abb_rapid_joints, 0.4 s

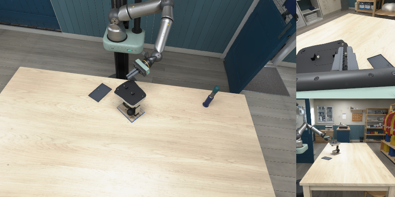R joints -91 64 -64 114 -39 36 -52, 528 161 1009, 67 -70 -24, -73 -69 -2, 6. Torso joints 544. Base. Camera 1221 251 1788, -57 4 -82, -7 99 9
MoveAbsJ [-91.0,63.9,-64.4,114.5,-39.5,35.9,-51.6], vmax, fine, tool0;
g_MoveTo 6.0;
Set_torso [543.6];
Set_base [0.0,0.0,0.0];

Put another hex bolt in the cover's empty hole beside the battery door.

MoveAbsJ [-90.8,68.1,-62.7,112.9,-39.6,37.3,-50.3], vmax, fine, tool0;
g_MoveTo 0.0;
Set_base [0.0,0.1,0.0];
